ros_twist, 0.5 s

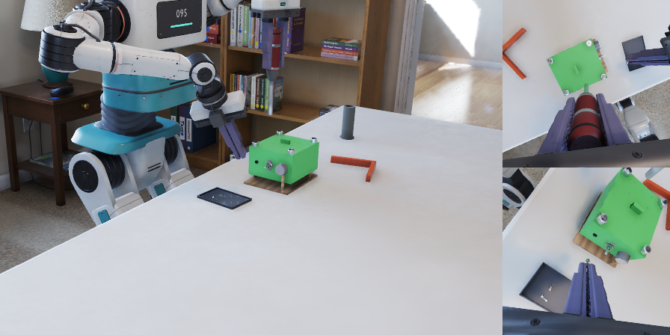R 437 -148 111, 14 48 -87, 90 30 31, 2. L 440 1 314, 0 0 -100, -30 -96 0, 34. Camera 1226 -1449 615, -47 81 -34, 86 51 3

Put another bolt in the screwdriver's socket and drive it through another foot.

right_twist: {linear: {x: -0.018, y: 0.110, z: 0.083}, angular: {x: 1.18, y: 0.26, z: -0.54}}
right_gripper: {position: 0.000}
left_twist: {linear: {x: 0.000, y: -0.001, z: 0.000}, angular: {x: 0.00, y: 0.00, z: 0.00}}
left_gripper: {position: 0.000}
